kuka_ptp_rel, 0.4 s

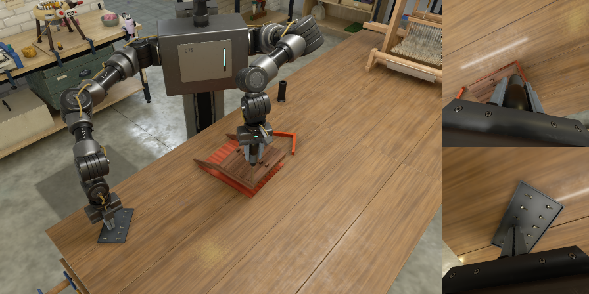R joints 88 38 -112 61 -69 9 86, 607 -429 23, 0 0 -100, -49 87 0, 2. L joints 117 8 -119 88 -66 28 -11, 558 97 217, 0 1 -100, 0 -100 -1, 35. Torso joints 680. Base. Camera 1377 -140 1008, -74 11 -66, 17 98 -3

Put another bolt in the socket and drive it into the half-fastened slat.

R: PTP_REL {A1 6.81, A2 1.34, A3 -1.61, A4 10.06, A5 -1.90, A6 1.44, A7 1.96}
R: GRIP(0.0)
L: PTP_REL {A1 -0.64, A2 0.04, A3 -0.38, A4 0.29, A5 0.62, A6 -0.73, A7 0.32}
L: GRIP(24.6)
SET_torso({t1 4.9})
